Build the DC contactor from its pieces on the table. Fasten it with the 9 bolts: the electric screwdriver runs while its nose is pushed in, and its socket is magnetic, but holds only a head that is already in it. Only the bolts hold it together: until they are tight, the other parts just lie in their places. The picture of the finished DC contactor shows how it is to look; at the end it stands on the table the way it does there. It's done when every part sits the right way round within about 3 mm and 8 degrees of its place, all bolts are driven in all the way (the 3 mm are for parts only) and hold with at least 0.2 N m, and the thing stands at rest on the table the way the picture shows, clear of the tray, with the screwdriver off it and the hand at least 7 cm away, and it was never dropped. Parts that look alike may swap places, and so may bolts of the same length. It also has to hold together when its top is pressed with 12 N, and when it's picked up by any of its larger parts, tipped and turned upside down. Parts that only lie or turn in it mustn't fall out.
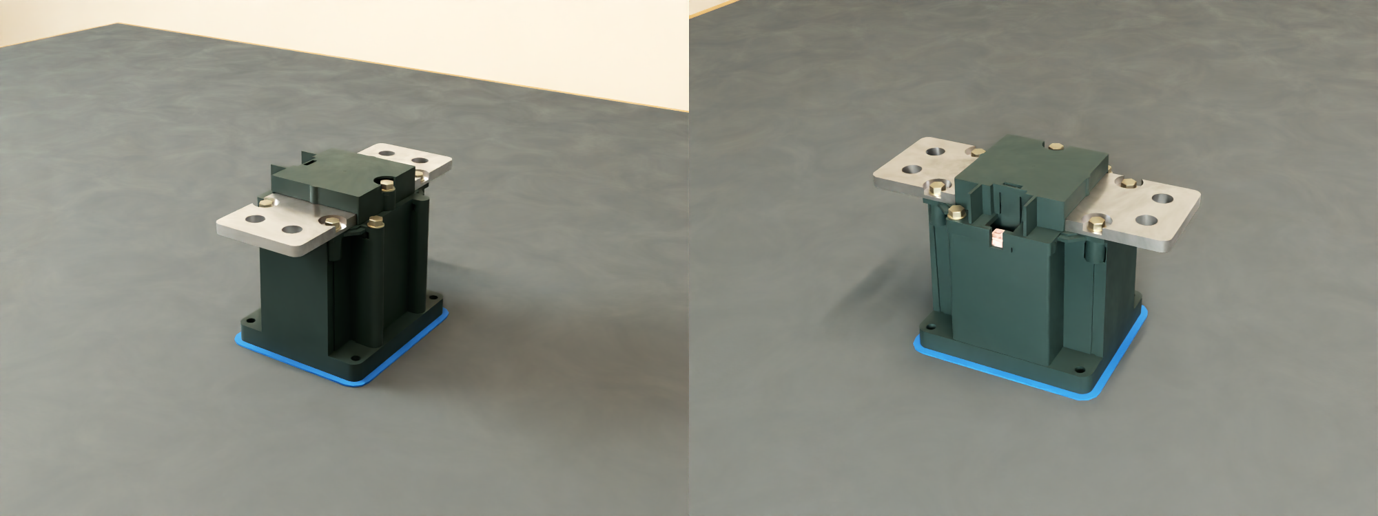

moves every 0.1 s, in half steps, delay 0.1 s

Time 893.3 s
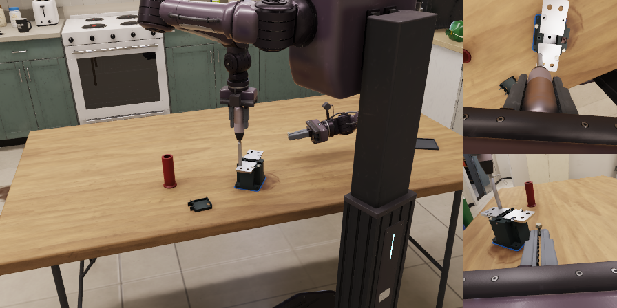C527 R545674628402512481482502598003e641593635 L501646588500600501596500471034e453546541

hold
hold
hold
hold
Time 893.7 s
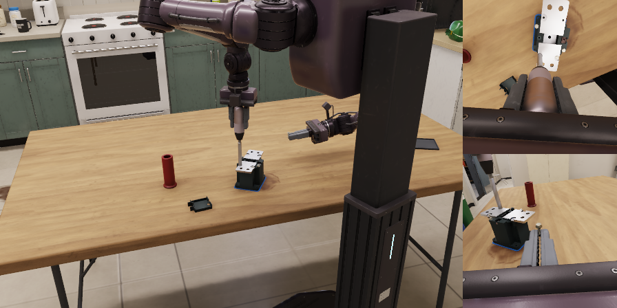C527 R545674628402512481482502598003e641593635 L501646588500600501596500471034e453546541

hold
hold
hold
hold
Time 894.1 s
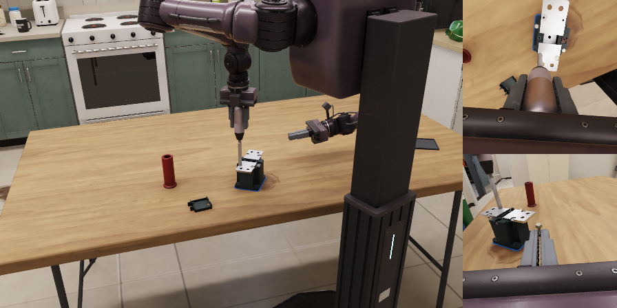C527 R545674628402512481482502598003e641593635 L501646588500600501596500471034e453546541

hold
hold
hold
hold
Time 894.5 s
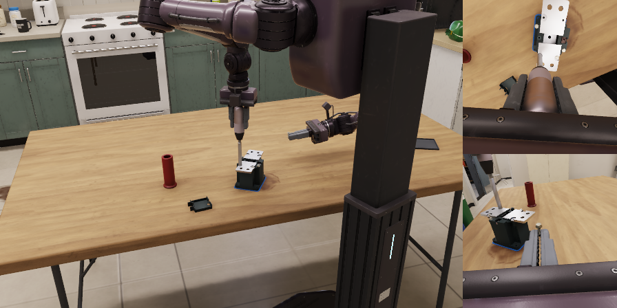C527 R545674628402512481482502598003e641593635 L501646588500600501596500471034e453546541

hold
hold
hold
hold
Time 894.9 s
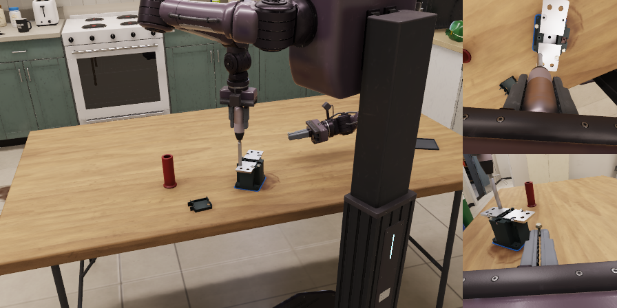C527 R545674628402512481482502598003e641593635 L501646588500600501596500471034e453546541

hold
hold
hold
hold
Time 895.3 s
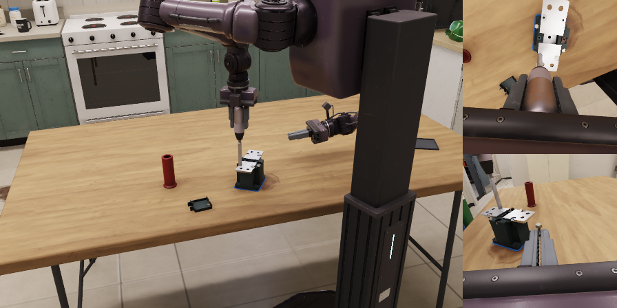C527 R545674628402512481482502598003e641593635 L501646588500600501596500471034e453546541

hold
hold
hold
hold
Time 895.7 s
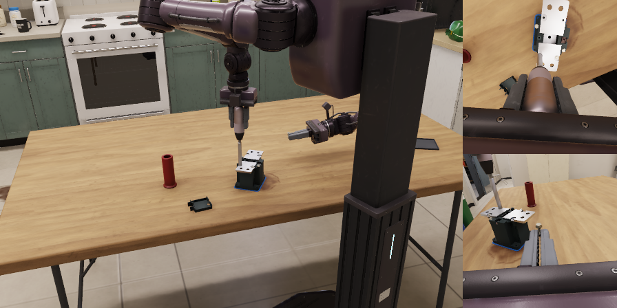C527 R545674628402512481482502598003e641593635 L501646588500600501596500471034e453546541

hold
hold
hold
hold
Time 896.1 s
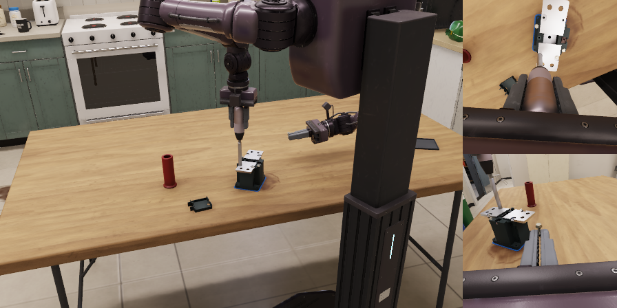C527 R545674628402512481482502598003e641593635 L501646588500600501596500471034e453546541

hold
hold
hold
hold
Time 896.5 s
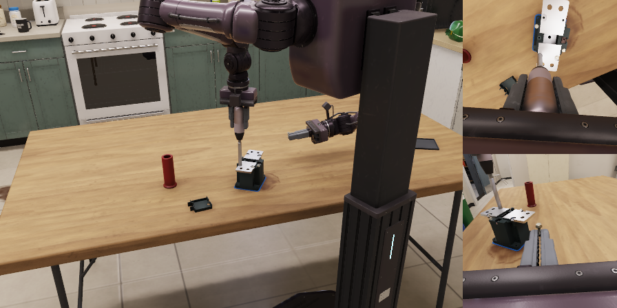C527 R545674628402512481482502598003e641593635 L501646588500600501596500471034e453546541

hold
hold
hold
hold
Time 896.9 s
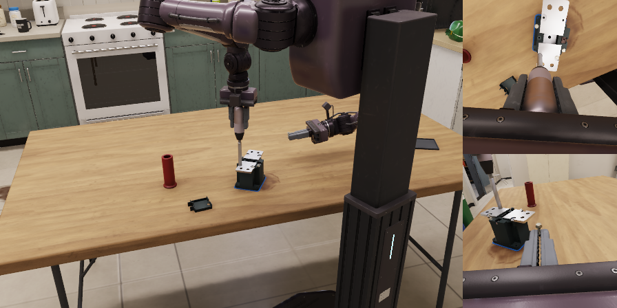C527 R545674628402512481482502598003e641593635 L501646588500600501596500471034e453546541

hold
hold
hold
L503498498
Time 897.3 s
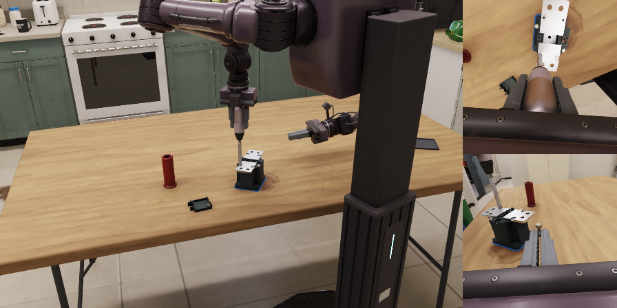C527 R545674628402512481482502598003e641593635 L501646588500600501596500471034e453546541

L503494498
L503494498
L502490496
L502488496
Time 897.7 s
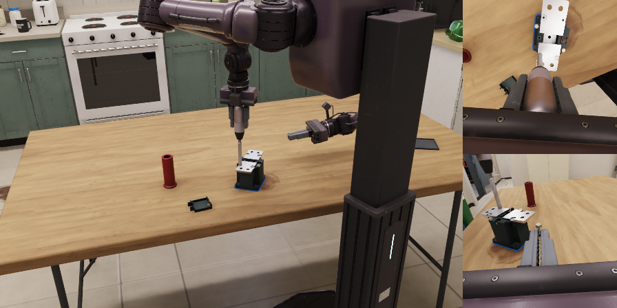C527 R545674628402512481482502598003e641594635 L501646588500600501596500471034e453546541

hold
hold
L500498497
hold
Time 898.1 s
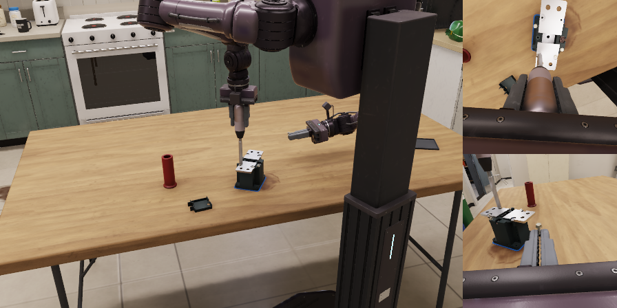C527 R546674628402512482482502598003e642593635 L502645588501600501596500471034e453545541

L500496497501500502500
L500496497
hold
hold
hold
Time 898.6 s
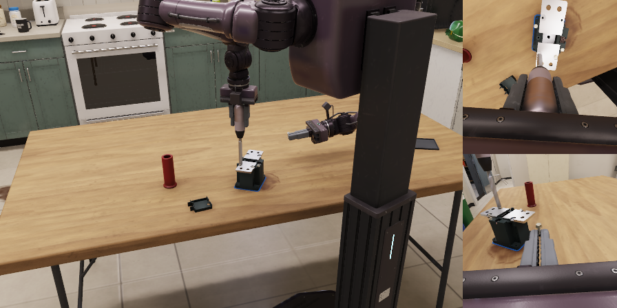C527 R545674628402512481482502598003e641593635 L502645588500600501596500471034e453545541

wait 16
L499498498
hold
L496498498
hold
L499496498
hold
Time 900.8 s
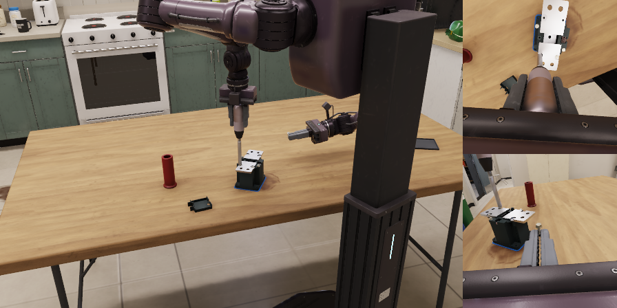C527 R545674628402512481482502598003e641593635 L501645588500600501596500471034e453545540

hold
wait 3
L500500497
L500504497
L500504497
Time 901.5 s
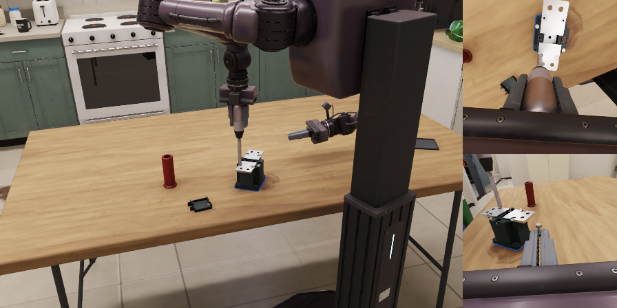C527 R545674628402512481482502598003e641593635 L501645588500600501596500471034e453545541

L500504497
hold
L500504497
hold
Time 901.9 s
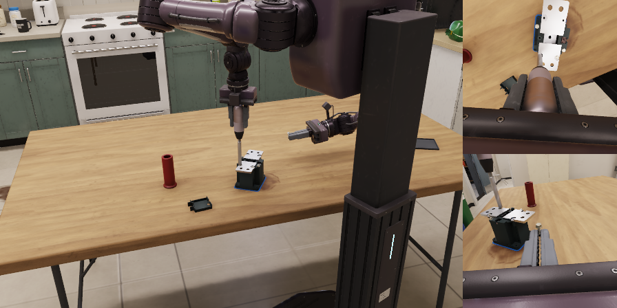C527 R546674628402512481482502598003e641594635 L501646588500600501596500471034e453546541

L500504497
hold
hold
Le496540491
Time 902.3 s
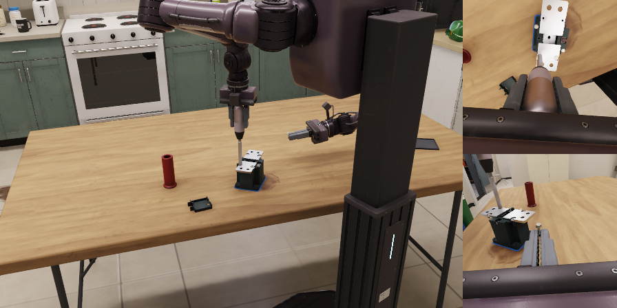C527 R546674628402512481482502598003e641594635 L501646588501600501596500471034e453546541

hold
hold
hold
hold
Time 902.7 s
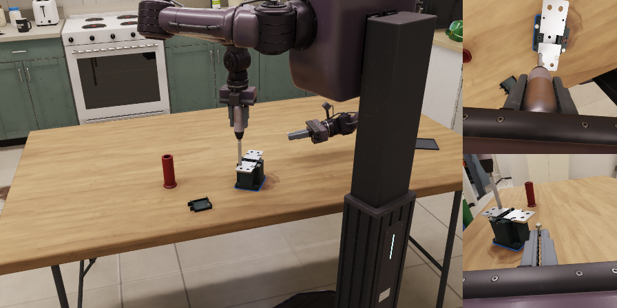C527 R545674628402512481482502598003e642594636 L501646588500600501596500471034e452551539

L499504498
hold
hold
L500506497
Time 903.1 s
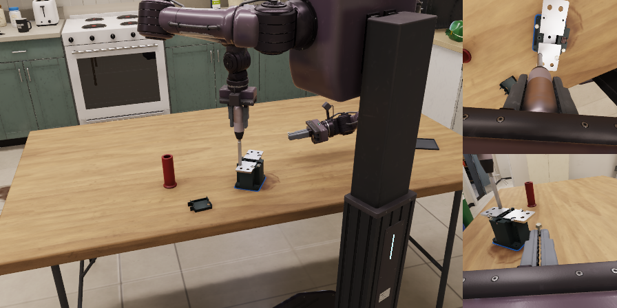C527 R546674628402512481482502598003e642594636 L501646589501600501596500471034e452551539

hold
hold
L499502498
hold
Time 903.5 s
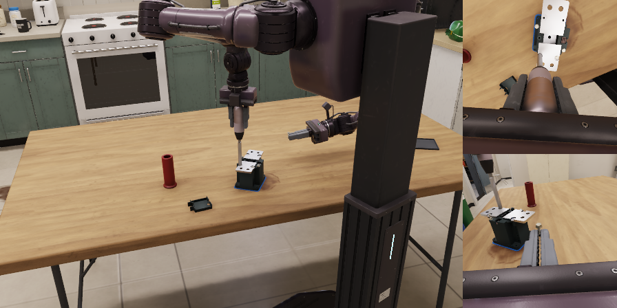C527 R546674628402512481482502598003e642594636 L501646588500600501596500471034e452551539

L500504497
hold
L500502497
hold
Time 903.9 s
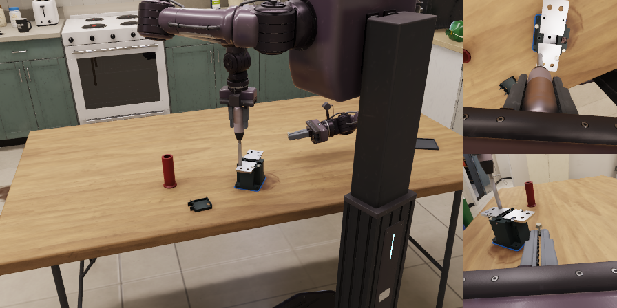C527 R545674628402512481482502598003e642594636 L501646588500600501596500471034e452551539

L499504498
hold
hold
hold
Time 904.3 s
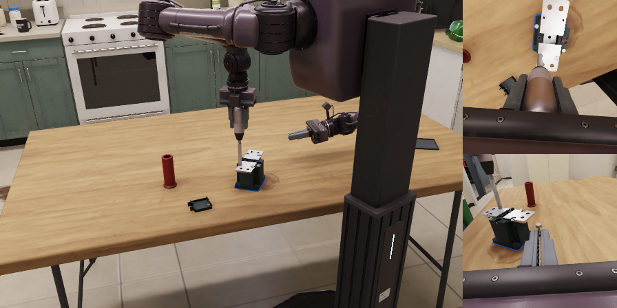C527 R546674628402512481482502598003e642594636 L501647588500600501596500471034e452551539

hold
L500504497
hold
hold
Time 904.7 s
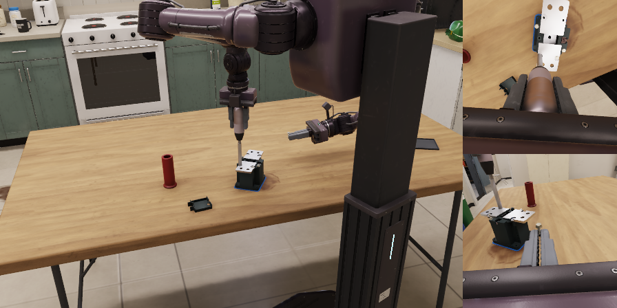C527 R546674628402512481482502598003e642594636 L501647588500600501596500471034e452551539

hold
hold
hold
hold
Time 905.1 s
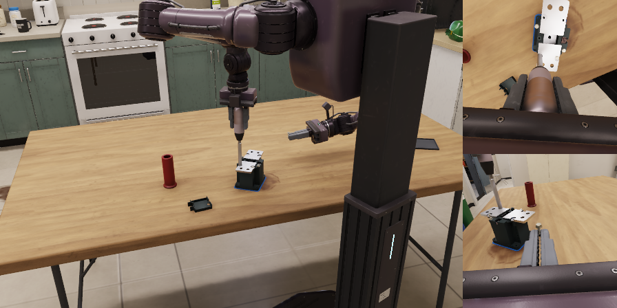C527 R546674628402512481482502598003e642594636 L501647588500600501596500471034e452551539

L499504498
hold
hold
hold
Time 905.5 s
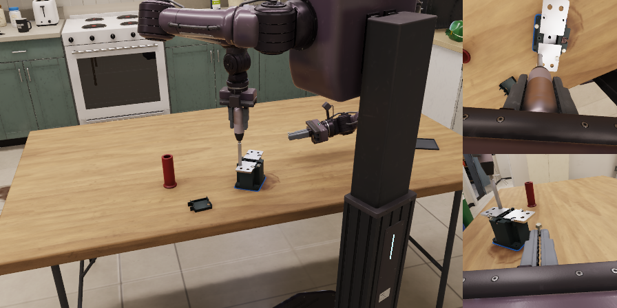C527 R546674628402512481482502598003e642594636 L501647588500600501596500471034e452551539

hold
hold
hold
hold
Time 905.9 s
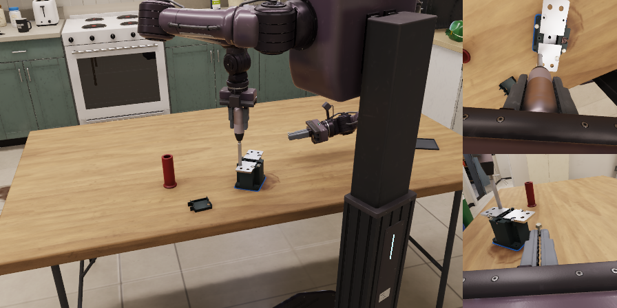C527 R546674628402512481482502598003e642594636 L501647588500600501596500472034e452551539

hold
hold
L499504498
hold
hold
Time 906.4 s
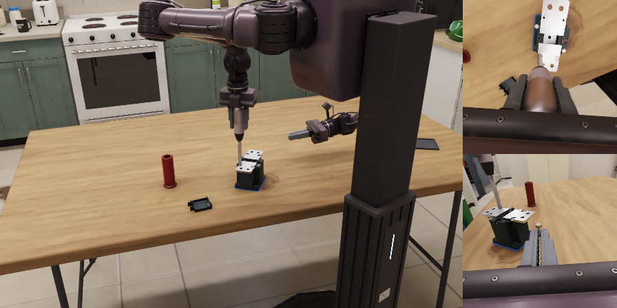C527 R546674628402512481482502598003e642594636 L501647588501600501596500471034e452552539

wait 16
L499500498
L499496498
L500492497
L500486497
L506472501e503476508
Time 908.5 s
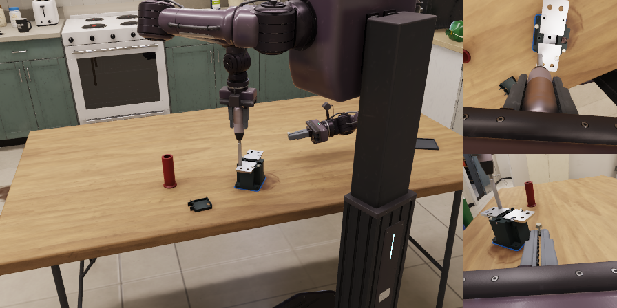C527 R545674628402512481482502598003e642594636 L501647588500600501596500471034e452551539

Re497502500 L512462506e510460518
L525464519e518458533
L537464532e528456551
L553464551
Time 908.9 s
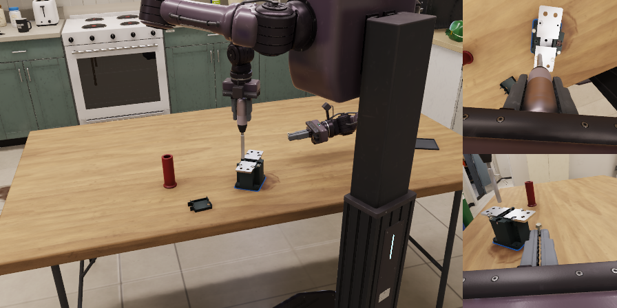C527 R545674628402512482482502598003e642594636 L505639592500600502596500471034e454545543

L565474562e553470580
L575478565e566466583
L577476565
L580478566e570490573
